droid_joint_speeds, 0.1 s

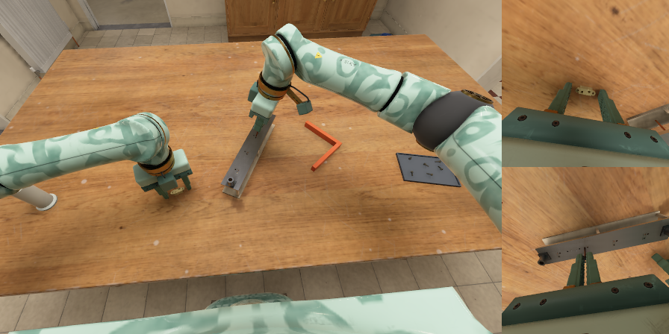R joints 82 22 -74 83 -139 101 144, 572 -62 98, 10 19 -98, -89 46 0, 6. L joints 75 42 -86 112 99 -103 124, 437 168 18, 0 0 -100, 36 -93 0, 50. Torso joints 254. Base. Camera 172 -6 515, 54 -5 -84, -8 -100 0

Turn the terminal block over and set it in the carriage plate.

[-0.02, 0.02, 0.00, 0.03, -0.01, -0.01, 0.01, 1.00, -0.03, -0.02, -0.01, -0.04, -0.05, 0.03, -0.03, 0.55, 0.000, 0.000, 0.000, 0.00]
